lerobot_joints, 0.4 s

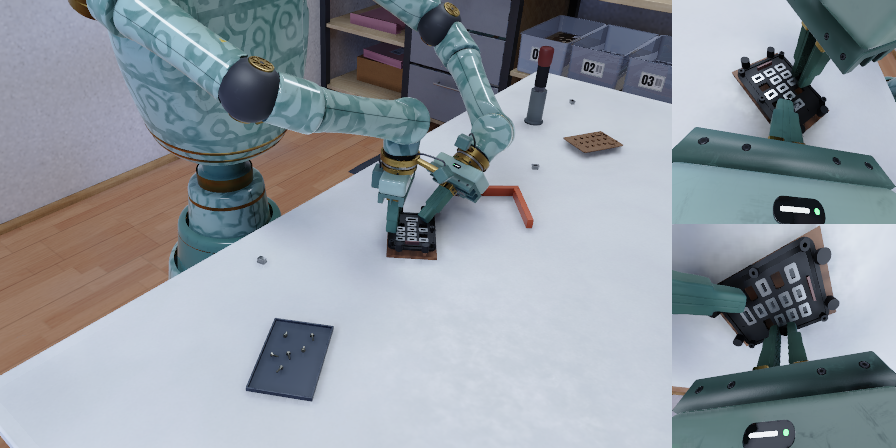R joints 77 -1 -105 69 -127 85 25, 441 42 788, -4 -2 -100, 42 -91 0, 11. L joints 60 34 -85 65 -66 65 -119, 474 104 790, -14 -80 -58, -98 18 0, 0. Torso joints 337. Base. Camera 1016 -773 1446, -55 62 -55, 75 66 0
{"right_j1.pos": 76.6, "right_j2.pos": -1.3, "right_j3.pos": -104.9, "right_j4.pos": 68.5, "right_j5.pos": -127.3, "right_j6.pos": 84.6, "right_j7.pos": 25.0, "right_grip.pos": 10, "left_j1.pos": 59.7, "left_j2.pos": 34.2, "left_j3.pos": -85.4, "left_j4.pos": 65.0, "left_j5.pos": -65.6, "left_j6.pos": 64.8, "left_j7.pos": -119.0, "left_grip.pos": 0, "t1.pos": 337.3, "forward.pos": 0.0, "left.pos": 0.0, "turn_left.pos": 0.0}

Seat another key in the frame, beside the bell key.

{"right_j1.pos": 77.1, "right_j2.pos": -1.2, "right_j3.pos": -104.8, "right_j4.pos": 69.0, "right_j5.pos": -127.2, "right_j6.pos": 85.0, "right_j7.pos": 25.1, "right_grip.pos": 8, "left_j1.pos": 59.7, "left_j2.pos": 34.1, "left_j3.pos": -85.6, "left_j4.pos": 64.8, "left_j5.pos": -65.9, "left_j6.pos": 64.6, "left_j7.pos": -118.8, "left_grip.pos": 0, "t1.pos": 337.1, "forward.pos": 0.0, "left.pos": 0.2, "turn_left.pos": 0.0}
